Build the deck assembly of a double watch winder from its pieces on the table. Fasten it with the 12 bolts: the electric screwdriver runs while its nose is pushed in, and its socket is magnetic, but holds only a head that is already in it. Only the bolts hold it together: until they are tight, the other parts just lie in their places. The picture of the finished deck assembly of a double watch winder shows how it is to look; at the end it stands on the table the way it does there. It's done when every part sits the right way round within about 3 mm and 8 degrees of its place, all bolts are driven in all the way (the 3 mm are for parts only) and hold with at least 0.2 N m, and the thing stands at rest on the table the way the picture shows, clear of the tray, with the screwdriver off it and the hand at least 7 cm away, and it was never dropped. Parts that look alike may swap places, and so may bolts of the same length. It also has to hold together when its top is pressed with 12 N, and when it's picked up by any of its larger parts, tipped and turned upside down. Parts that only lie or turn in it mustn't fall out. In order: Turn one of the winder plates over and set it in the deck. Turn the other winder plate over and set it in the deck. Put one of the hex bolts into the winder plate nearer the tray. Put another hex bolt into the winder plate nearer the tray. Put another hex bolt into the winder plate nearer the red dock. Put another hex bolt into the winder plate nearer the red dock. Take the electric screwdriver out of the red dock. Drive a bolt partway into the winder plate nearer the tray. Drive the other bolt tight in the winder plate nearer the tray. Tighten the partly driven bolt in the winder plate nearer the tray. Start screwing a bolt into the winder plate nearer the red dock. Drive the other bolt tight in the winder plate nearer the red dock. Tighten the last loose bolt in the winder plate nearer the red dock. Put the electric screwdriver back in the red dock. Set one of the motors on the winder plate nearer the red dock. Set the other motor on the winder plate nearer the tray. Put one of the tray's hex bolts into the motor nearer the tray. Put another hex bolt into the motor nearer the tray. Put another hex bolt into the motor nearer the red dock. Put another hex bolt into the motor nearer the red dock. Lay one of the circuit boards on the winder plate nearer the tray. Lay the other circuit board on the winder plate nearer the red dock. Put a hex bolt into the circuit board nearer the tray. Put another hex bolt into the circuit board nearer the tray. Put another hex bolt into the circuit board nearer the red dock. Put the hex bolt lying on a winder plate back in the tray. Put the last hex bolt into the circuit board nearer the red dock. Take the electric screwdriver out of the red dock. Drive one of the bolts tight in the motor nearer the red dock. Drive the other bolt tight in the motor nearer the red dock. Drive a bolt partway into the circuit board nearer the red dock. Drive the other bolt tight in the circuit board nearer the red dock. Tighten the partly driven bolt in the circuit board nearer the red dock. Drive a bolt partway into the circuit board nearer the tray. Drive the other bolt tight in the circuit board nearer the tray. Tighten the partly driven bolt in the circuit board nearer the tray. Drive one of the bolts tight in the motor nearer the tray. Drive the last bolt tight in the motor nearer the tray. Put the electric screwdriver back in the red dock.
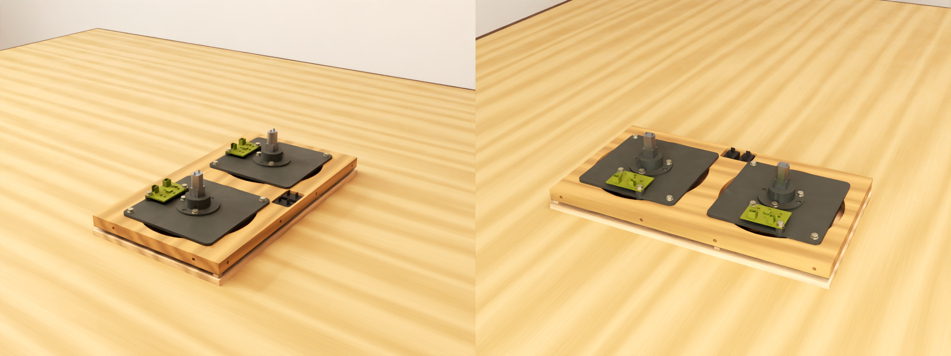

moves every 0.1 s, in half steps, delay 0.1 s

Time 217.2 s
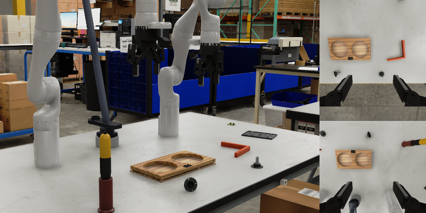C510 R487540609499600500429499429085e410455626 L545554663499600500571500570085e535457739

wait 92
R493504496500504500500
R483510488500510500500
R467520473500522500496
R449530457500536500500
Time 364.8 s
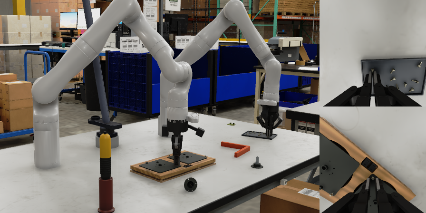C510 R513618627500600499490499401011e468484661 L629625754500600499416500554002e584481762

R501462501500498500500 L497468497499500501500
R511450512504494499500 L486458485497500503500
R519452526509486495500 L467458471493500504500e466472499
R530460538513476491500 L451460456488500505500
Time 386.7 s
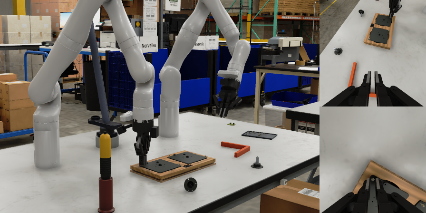C510 R484619625500600501527499596011e448468631 L565590699470581449414500551008e554462770

R501478499
R502462496499500501505
R498450480494492505500
R494448459488482514514
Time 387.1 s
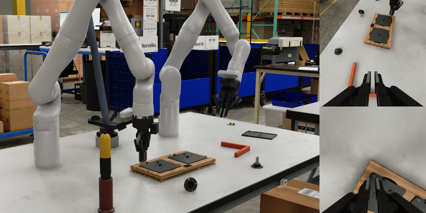C510 R484613625499600500526500597011e442465633 L565590699470581449414500551008e554462770

R491454435484472523500
R489464418478464532508
R485470407477460537500
R485470402477458540508
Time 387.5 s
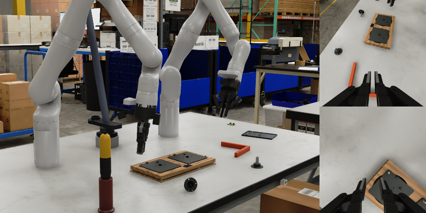C510 R481603610483598486503515599034e445466634 L565590699470581449414500551008e554461770

R487468398480460543500
R488468402481462545508
R487468400483462546500
R484470400486464549500
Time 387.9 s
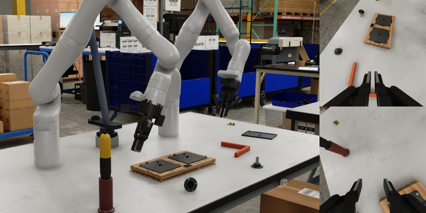C510 R478596589462586466468523592052e455473632 L565590699470581449414500551008e554461770

R484470400487466550500
R484472403488468552500
R486474406491472552500
R486476409493476551500
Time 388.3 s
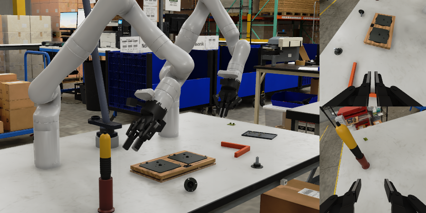C510 R475590569445566449440512579053e466483629 L565590699470581449414500551008e554461770

R483486426494482538506
R481500447496490523500
R483508467497496511503
R489508483
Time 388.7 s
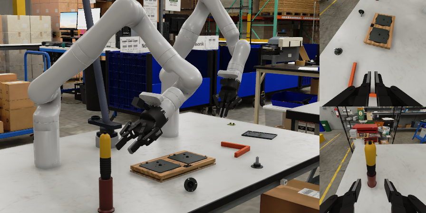C510 R471587555437551441431499572059e472489625 L565590699470581449414500551008e554461770

R496506496
hold
R500502500
hold
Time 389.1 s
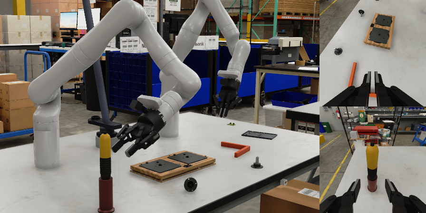C510 R470588553437550440431499572056e472490625 L565590699470581449414500551008e554462770

hold
hold
hold
hold
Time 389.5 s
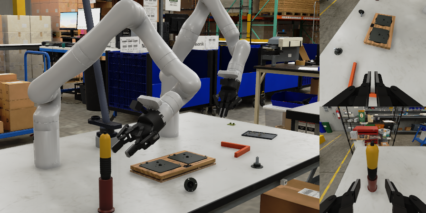C510 R470588553437550440431499572056e472490625 L565590699470581449414500551008e554462770

hold
hold
hold
hold
